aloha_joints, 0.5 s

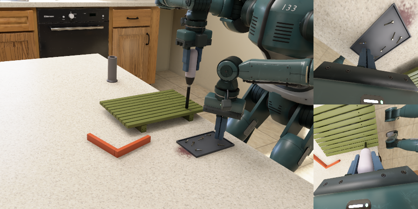R joints 97 23 -88 100 -83 93 -13, 427 -40 183, 0 1 -100, -100 0 0, 33. L joints 80 39 -96 102 -100 80 -82, 444 148 28, 0 -1 -100, 55 -84 0, 2. Torso joints 320. Base. Camera 1110 766 490, -52 -76 -39, -84 54 7
[1.403, 0.673, -1.674, 1.779, -1.742, 1.393, -1.435, 0.02, 1.687, 0.395, -1.535, 1.737, -1.448, 1.621, -0.225, 0.30, 0.320, 0.000, 0.000, 0.000]

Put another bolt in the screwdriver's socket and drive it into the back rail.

[1.449, 0.684, -1.642, 1.800, -1.694, 1.445, -1.435, 0.00, 1.680, 0.397, -1.541, 1.742, -1.458, 1.612, -0.223, 0.00, 0.320, 0.000, 0.000, 0.000]
